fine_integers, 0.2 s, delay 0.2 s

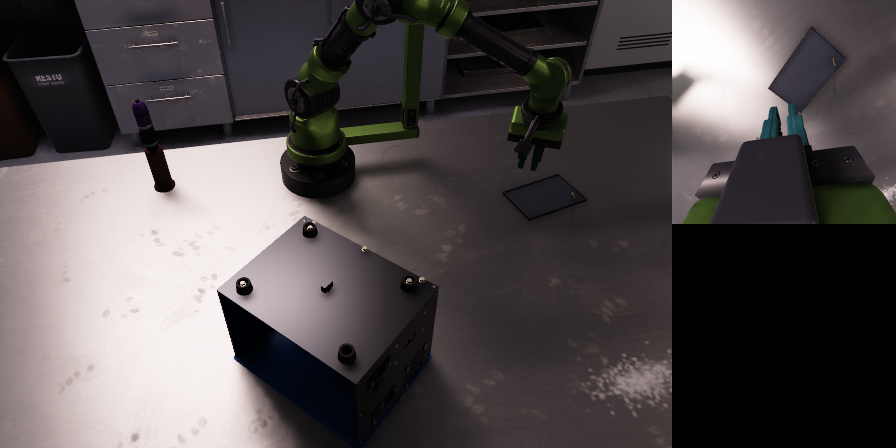R 184 407 882, -22 11 -97, 46 89 -1, 14. Camera 1039 -63 1587, -72 7 -69, 13 99 -4
18370,40653,88217,-6939,-28183,-761,1367

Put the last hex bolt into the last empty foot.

15273,48670,84255,-3925,-30261,-159,1367
